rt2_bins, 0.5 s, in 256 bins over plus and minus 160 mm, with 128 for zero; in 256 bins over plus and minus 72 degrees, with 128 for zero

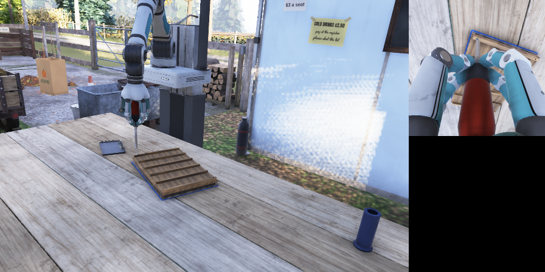R 532 364 938, 1 -1 -100, -59 81 -2, 21, tips 0 -19 145, 19 -6 145, 11 15 146, -10 14 145, -17 -6 146. Base. Camera 1209 1268 1293, -73 -59 -34, -65 76 5

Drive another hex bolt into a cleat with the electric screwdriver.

0 83 128 122 89 101 132 245 128 128 128 128 128 128 128 128 128 128 128 128 128 128 128 128 128 128
